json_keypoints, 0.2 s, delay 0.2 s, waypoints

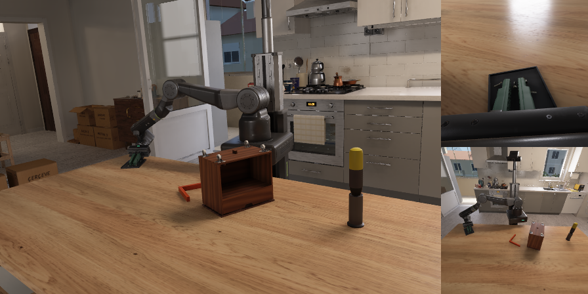R 177 -637 17, 88 25 -40, 27 -96 0, 12. Base. Camera 1608 633 503, -86 -45 -23, -45 89 -7
{"arm": {"points": [70.8, -666.8, 65.1, 172.5, -622.1, 17.0, 180.9, -652.5, 17.0]}, "base": [0.0, 0.0, 0.000]}

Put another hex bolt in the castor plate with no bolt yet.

{"arm": {"points": [70.5, -665.1, 65.5, 174.1, -627.1, 17.3, 179.3, -646.6, 17.3]}, "base": [0.0, 0.1, 0.000]}
